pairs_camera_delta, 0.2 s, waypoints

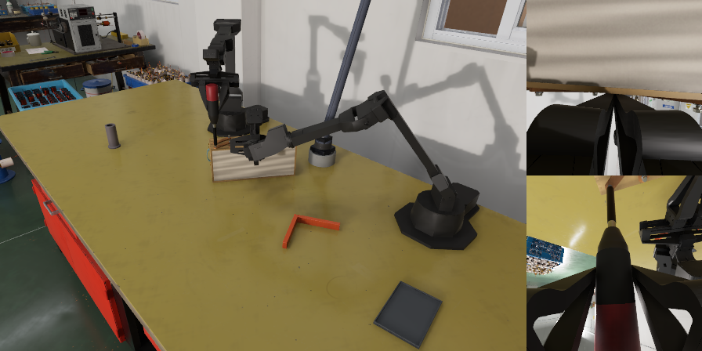R -153 -210 1150, -2 95 -31, 100 2 -2, 36. L -32 -109 1239, -7 -21 98, -100 4 -6, 0. Camera 664, 1 -86 -50

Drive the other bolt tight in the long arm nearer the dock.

R: rotation rx=+0.0 ry=+0.0 rz=-0.1 grip=-10 | L: position x=+0 y=+0 z=+0
